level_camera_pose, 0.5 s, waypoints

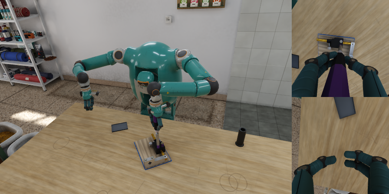R -444 746 1105, 0 100 0, -5 0 -100, 17, tips 0 -18 130, 12 16 130, -12 16 130. L 1 696 810, 0 100 2, 38 1 -93, 16, tips 0 16 145, 12 -15 146, -12 -19 146. Base. Camera 906, -5 53 85, 100 9 0
R389686526500600500495500400017t500500500i500500500m500500500 L500674453500600502538501407016t500500500i500500500m500500500 B500500500

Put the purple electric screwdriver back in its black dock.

L500675453500600502538502407001t500471485i500524488m500524490
